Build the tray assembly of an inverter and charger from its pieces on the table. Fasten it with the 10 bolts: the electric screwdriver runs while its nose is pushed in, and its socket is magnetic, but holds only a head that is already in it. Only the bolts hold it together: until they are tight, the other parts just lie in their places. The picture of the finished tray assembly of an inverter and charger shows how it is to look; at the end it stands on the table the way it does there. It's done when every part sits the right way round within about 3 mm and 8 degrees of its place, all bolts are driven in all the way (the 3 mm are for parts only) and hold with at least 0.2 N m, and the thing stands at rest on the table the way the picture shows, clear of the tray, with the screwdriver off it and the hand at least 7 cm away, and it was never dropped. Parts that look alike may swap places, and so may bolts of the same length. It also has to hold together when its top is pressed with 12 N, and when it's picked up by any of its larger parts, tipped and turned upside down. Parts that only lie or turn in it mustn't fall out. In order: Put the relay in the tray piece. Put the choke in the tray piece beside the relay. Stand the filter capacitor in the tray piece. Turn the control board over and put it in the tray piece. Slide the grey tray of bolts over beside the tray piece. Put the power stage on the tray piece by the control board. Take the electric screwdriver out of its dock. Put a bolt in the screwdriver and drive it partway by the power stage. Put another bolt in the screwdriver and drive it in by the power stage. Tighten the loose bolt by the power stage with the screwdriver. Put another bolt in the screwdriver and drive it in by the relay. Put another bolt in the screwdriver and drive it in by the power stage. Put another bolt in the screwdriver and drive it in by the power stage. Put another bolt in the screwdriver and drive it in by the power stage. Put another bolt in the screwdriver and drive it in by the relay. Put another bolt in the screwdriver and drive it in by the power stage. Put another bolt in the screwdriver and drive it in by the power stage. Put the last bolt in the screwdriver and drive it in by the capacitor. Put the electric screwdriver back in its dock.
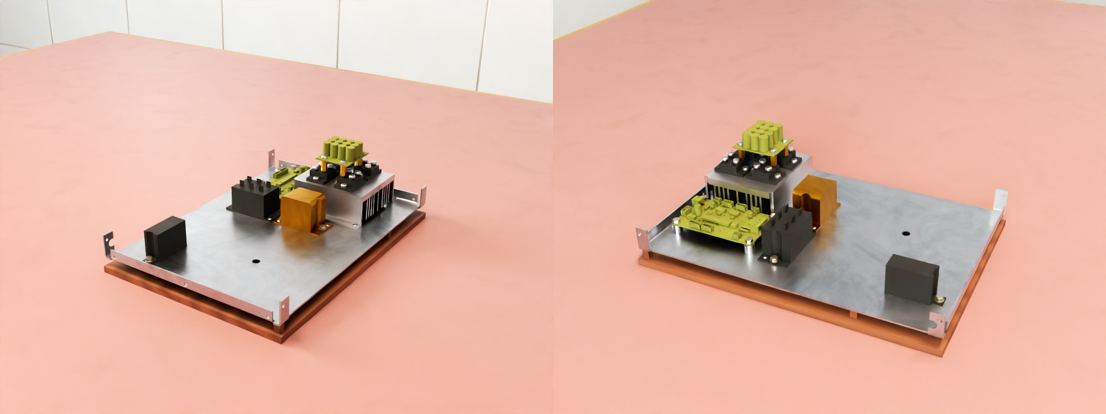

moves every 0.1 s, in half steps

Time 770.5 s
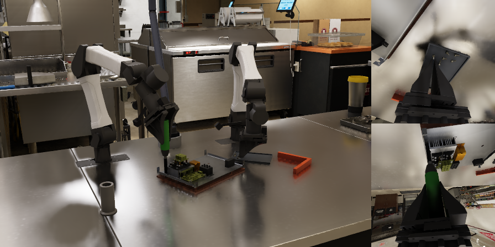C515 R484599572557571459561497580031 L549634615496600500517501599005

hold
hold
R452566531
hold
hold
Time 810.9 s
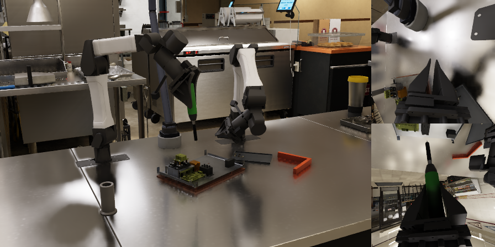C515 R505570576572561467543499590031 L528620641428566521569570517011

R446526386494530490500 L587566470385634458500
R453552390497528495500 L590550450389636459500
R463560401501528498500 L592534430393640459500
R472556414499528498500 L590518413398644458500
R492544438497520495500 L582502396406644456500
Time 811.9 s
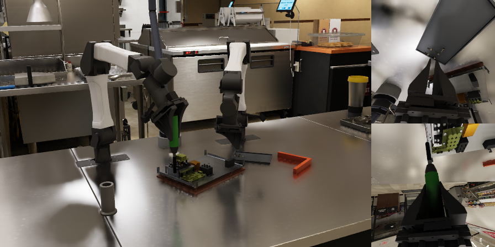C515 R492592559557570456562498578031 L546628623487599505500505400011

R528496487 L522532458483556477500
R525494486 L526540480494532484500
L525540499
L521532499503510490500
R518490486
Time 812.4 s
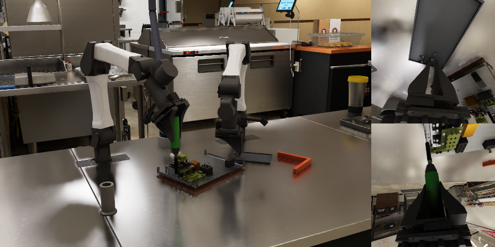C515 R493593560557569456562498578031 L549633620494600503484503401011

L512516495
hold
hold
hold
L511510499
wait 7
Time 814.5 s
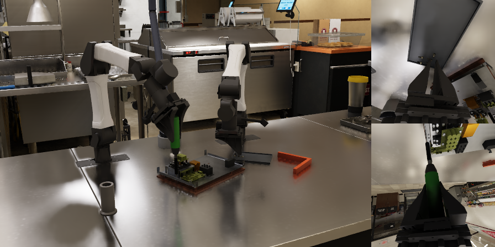C515 R493593560557569456562498578031 L549633620495600503483502401011

hold
hold
hold
hold
hold
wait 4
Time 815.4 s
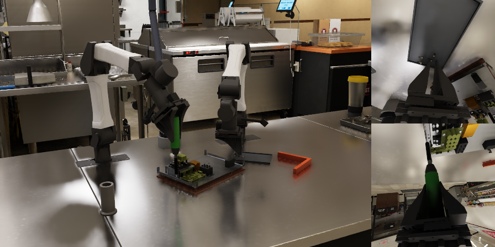C515 R493593560557570456562498578031 L549633620495600503483502401011

hold
hold
hold
hold
hold
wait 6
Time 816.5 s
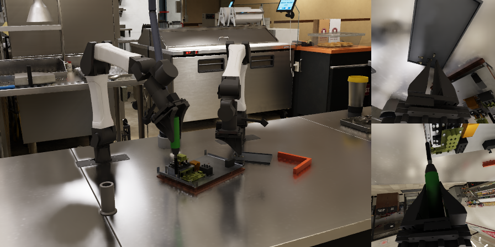C515 R493593560557570456562498578031 L549633620495600503483502401011

hold
hold
hold
hold
hold
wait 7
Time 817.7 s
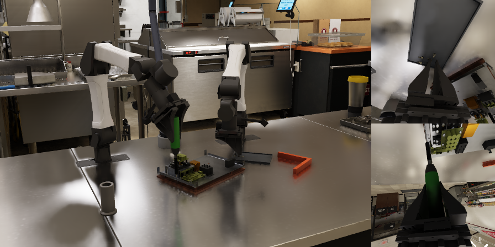C515 R493593560557570456562498578031 L549633620495600503483502401011

hold
hold
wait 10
R521486485 L514510495499504496500
R523486485 L519510491
R527486485 L524510488
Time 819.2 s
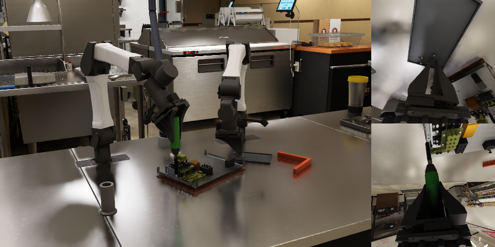C515 R493593560557570456562498578031 L549633620495600503483502401011

R529486485 L528512489
R531486486 L526512488
L523512490
hold
R526478482 L515510492499502496500
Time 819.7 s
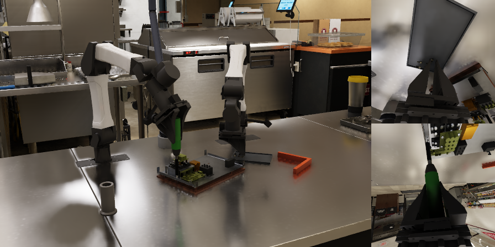C515 R494594560557570457562498578031 L552634619495600503483502401011

hold
hold
L510512494
L508516494
L508520494499502496500
L509524498
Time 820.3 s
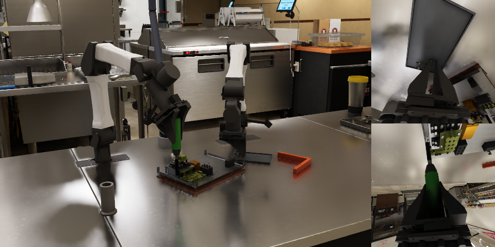C515 R494594560556570457562498578031 L553634618495600503483502401011

L510526503
L509526506
L509528506
L507524506
L506518502
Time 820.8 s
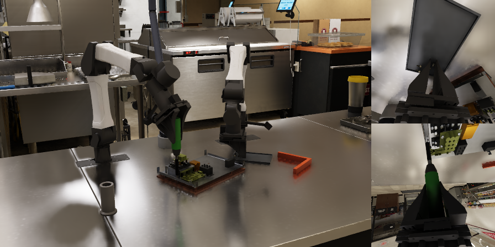C515 R494594560556570457562498578031 L553636619496600503483502401011

hold
hold
hold
hold
hold
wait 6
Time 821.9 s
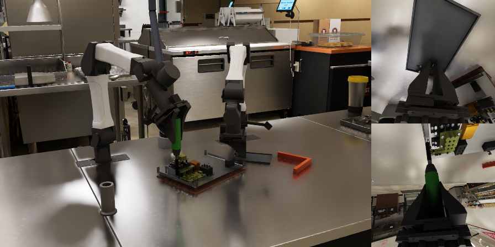C515 R494594560556570457562498578031 L553636619496600503483502401011

hold
hold
hold
hold
L504516499501502498500
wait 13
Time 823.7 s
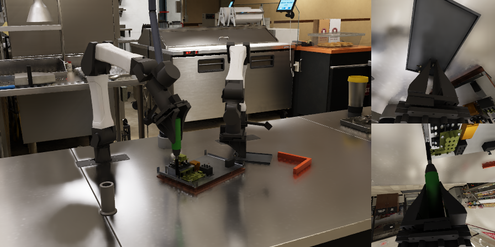C515 R494594560556570457562498578031 L553636619496600503483502401011

hold
hold
hold
hold
hold
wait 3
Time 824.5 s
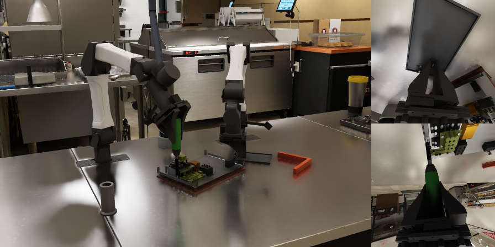C515 R494594560556570457562498578031 L553636619496600503483502401011

L504516499501502498489
R526478482
R528478483
R500500500500500500500 L501500502500500500500
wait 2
L501500502500500500514
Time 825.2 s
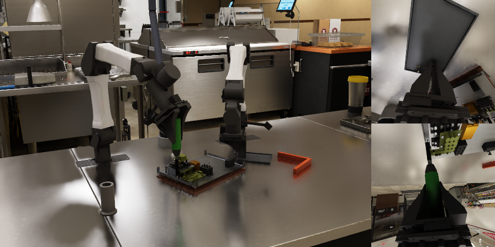C515 R494594560556571457562498578031 L553636619495600502483501401006

hold
hold
L502500507502500499488
L501498504
L500498500500500500500
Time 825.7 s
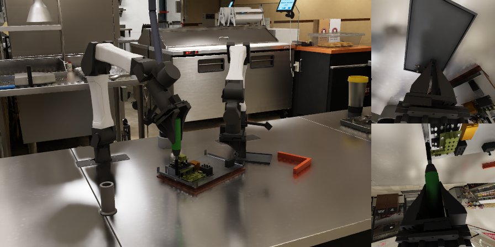C515 R493595560556571457562498578031 L553636618495600501483500401006

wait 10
R503496497
R508484494495500495500
R513468489492500490500
R515464490491500487500
hold
hold
hold
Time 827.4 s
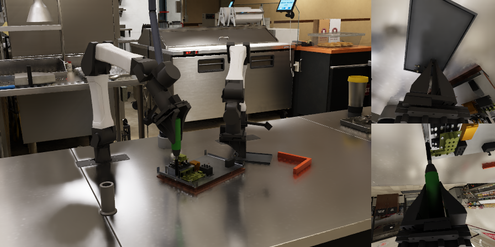C515 R493594560556571457562498578031 L553636618495600501483500401006

hold
hold
hold
hold
hold
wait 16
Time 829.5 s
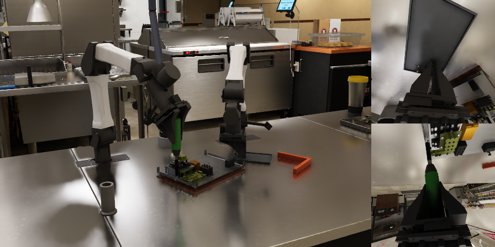C515 R493594560556571457562498578031 L553636618495600501483500401006

hold
hold
hold
R515466490
hold
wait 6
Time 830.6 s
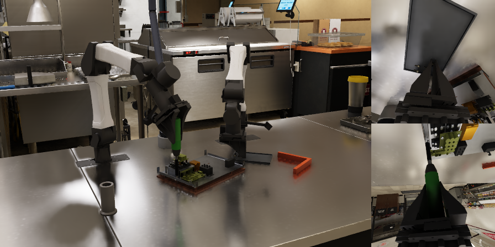C515 R493594560556571457562498578031 L553636618495600501483500401006

hold
hold
hold
hold
hold
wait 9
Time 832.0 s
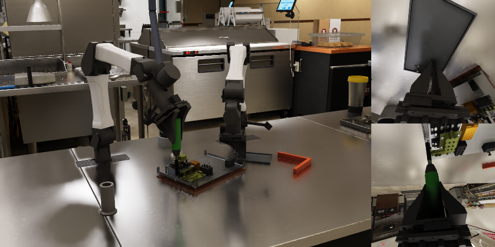C515 R493594560556571457562498578031 L553636618495600501483500401006

hold
hold
hold
hold
hold
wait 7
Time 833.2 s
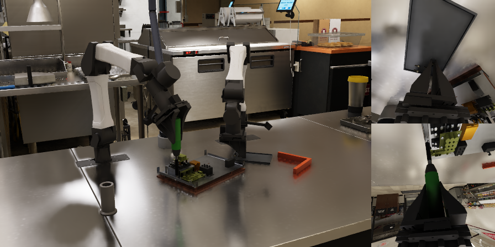C515 R493594560556571457562498578031 L553636618495600501483500401006

hold
hold
hold
hold
hold
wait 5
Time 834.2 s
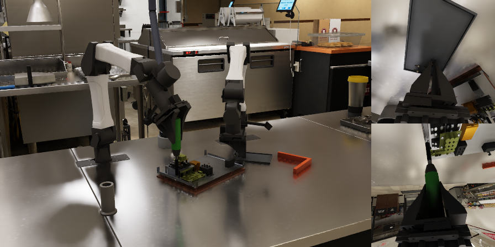C515 R493594560556571457562498578031 L553636618495600501483500401006

hold
hold
hold
hold
hold
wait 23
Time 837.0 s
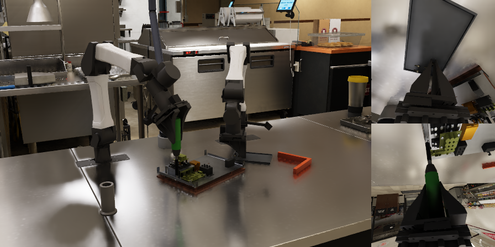C515 R493594560556571457562498578031 L553636618495600501483500401006

hold
hold
hold
hold
hold
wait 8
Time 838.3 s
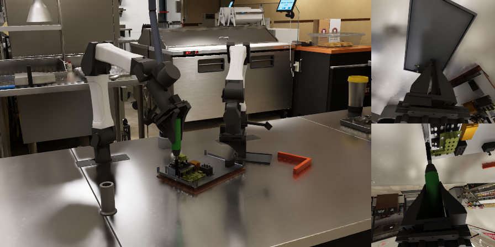C515 R493594560556571457562498578031 L553636618495600501483500401006

hold
hold
hold
hold
hold
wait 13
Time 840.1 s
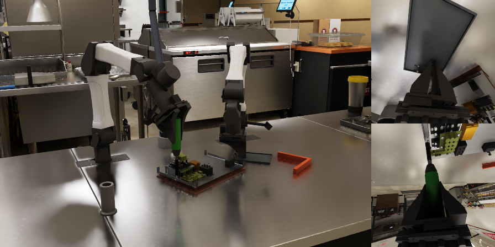C515 R493594560556571457562498578031 L553636618495600501483500401006

L502496501500498500495
R518464486 L501486502499488502500
R521462485 L505476504499474502500
R523460483 L514478495501456504500
L525484484503442505500
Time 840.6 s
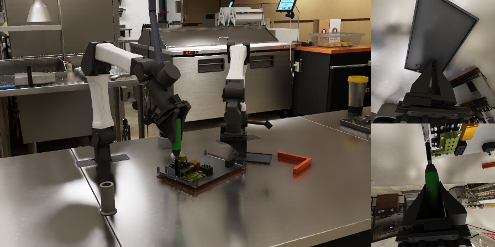C515 R493594560556571457562498578031 L554635618495600501492501400005

L529494471500440506500
L525510468500448506500
L513524489505464505500
L505528505507476504500
L498522506
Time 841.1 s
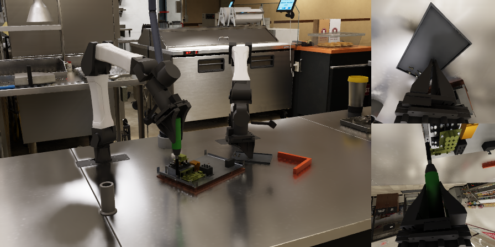C515 R494594560557570457562498578031 L559636616495600502515503401005

L496516505
L498506501499494502500
L501496498498498499514
L501494496498500499507
hold
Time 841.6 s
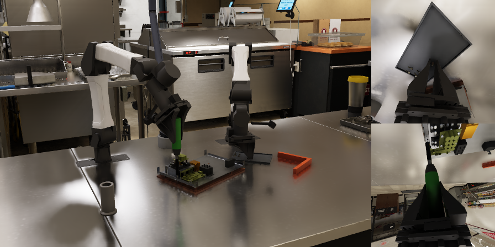C515 R494594560557570457562498578031 L559636616495600501516502401012

L501494496
hold
hold
hold
hold
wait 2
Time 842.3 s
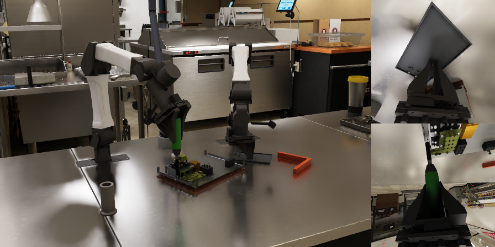C515 R494594560557570457562498578031 L559636616495600501516502401012

hold
hold
hold
hold
hold
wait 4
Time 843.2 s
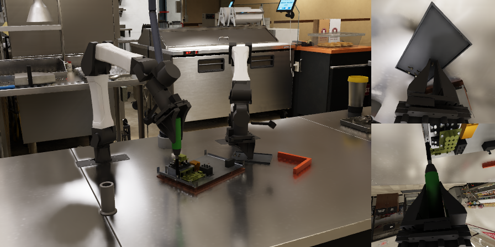C515 R494594560557570457562498578031 L559636616495600501516502401012

hold
hold
hold
hold
hold
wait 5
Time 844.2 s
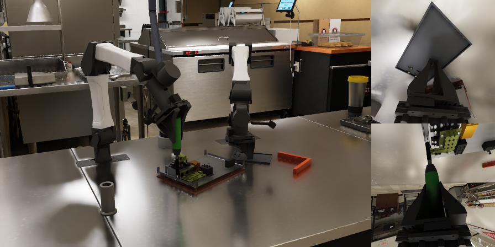C515 R494594560557570457562498578031 L559636616495600501516502401012

hold
hold
hold
hold
hold
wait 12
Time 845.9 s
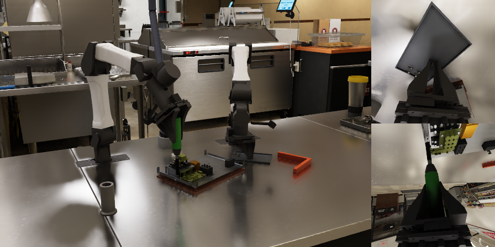C515 R494594560557570457562498578031 L559636616495600501516502401012

hold
hold
hold
hold
hold
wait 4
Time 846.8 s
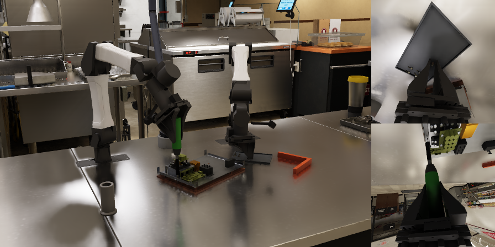C515 R494594560557570457562498578031 L559636616495600501516502401012

L501492496
R522466487 L501484498
R525468486 L501476498496498501500
R529470485 L501472498
R531470486 L501468498
R533470484 L501466496
R535468485 L501464498498498499500
L494462498498496501500
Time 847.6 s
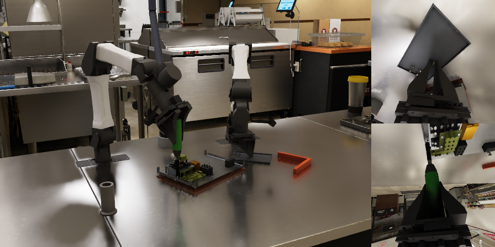C515 R494595560556571458562498579031 L559634617495600501516502401012

R533464484 L485460500499496502500
L472456495497496503500
R528466481490502485500 L462456486495496505497
R528470483 L455472473492498506500
R525474484 L460494471492498506500
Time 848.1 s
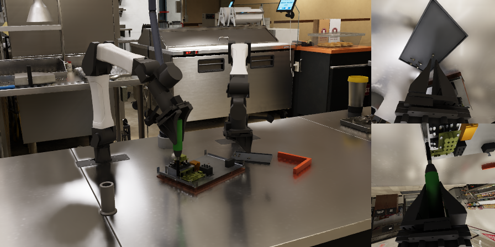C515 R495595560556571458561498579031 L555630615494600501515501401009

R523478485 L478520490501500504500
R518482486 L494538509507500504500
R518484488491502487500 L499542510
R518482488 L501538513507500504503
R518478488 L499528510505500504503
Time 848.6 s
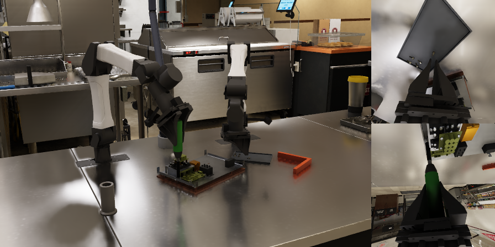C515 R495596560556571458562498579031 L554632615494600502515503401012

R518478488 L498520501503500505496
R511482491492500490500 L496516499501500504500
R508484494496500493500
R507484496
R507482496
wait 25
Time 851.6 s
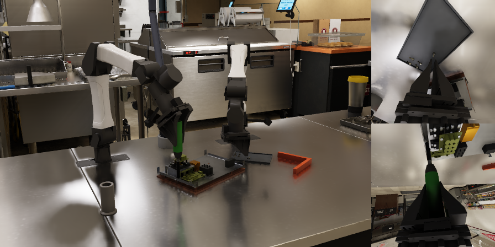C515 R495597560556571458562498579031 L554633615494600502515503401007

hold
hold
hold
L497514503
hold
hold
hold
hold
hold
hold
hold
hold
hold
hold
hold
hold
hold
hold
hold
hold
hold
L497514503
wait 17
R513480491 L498516501
R521476485494500492500 L498522499
R526476482 L500526500501502504500
L503530503
R526474482 L505530505
L503526505503502503500
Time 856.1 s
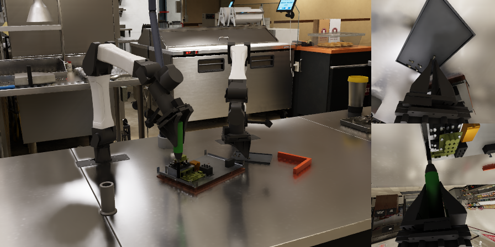C515 R495597560556572458561498579031 L555635616494600502516503401007

R523472483492500490500 L500522500
L497520497
L495518495
L496518493
L494516492
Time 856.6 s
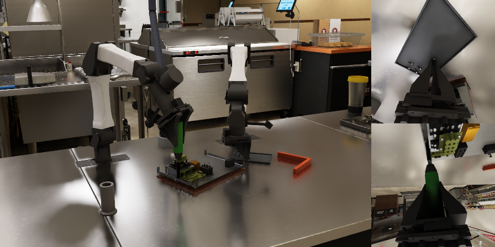C515 R495597560556572458561498579031 L555636616494600503515504401006

hold
hold
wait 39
R523472485 L494514492501502504493
R515468490
R505470495
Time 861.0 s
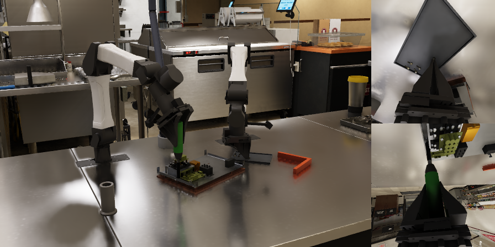C515 R495597560556572458562498579031 L555636615494600503515503401001

R493488502497500497500
R483514510503500505500
R470544519512500516500
R460570526518500526500
R452586532522500533500
R446596537525500536500
R445598535525500538500
hold
R447592535
R447590535
